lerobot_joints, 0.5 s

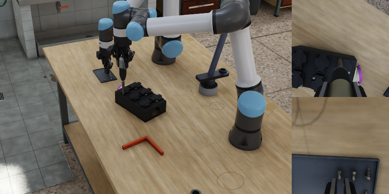R joints -12 3 138 141 90 -15, 447 -364 803, 1 0 -100, -6 100 0, 10. L joints 36 18 83 100 91 66, 474 -47 1012, 0 2 -100, 50 -87 -2, 34. Camera 1084 1538 1946, -35 -76 -55, -91 41 2
{"right_j1.pos": -11.8, "right_j2.pos": 2.7, "right_j3.pos": 138.5, "right_j4.pos": 141.4, "right_j5.pos": 90.0, "right_j6.pos": -15.3, "right_grip.pos": 12, "left_j1.pos": 36.4, "left_j2.pos": 17.6, "left_j3.pos": 83.4, "left_j4.pos": 100.4, "left_j5.pos": 91.0, "left_j6.pos": 66.1, "left_grip.pos": 39}

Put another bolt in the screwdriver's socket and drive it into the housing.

{"right_j1.pos": -11.8, "right_j2.pos": 2.7, "right_j3.pos": 138.5, "right_j4.pos": 141.4, "right_j5.pos": 90.0, "right_j6.pos": -15.4, "right_grip.pos": 12, "left_j1.pos": 36.4, "left_j2.pos": 17.7, "left_j3.pos": 84.3, "left_j4.pos": 101.5, "left_j5.pos": 91.0, "left_j6.pos": 66.1, "left_grip.pos": 28}
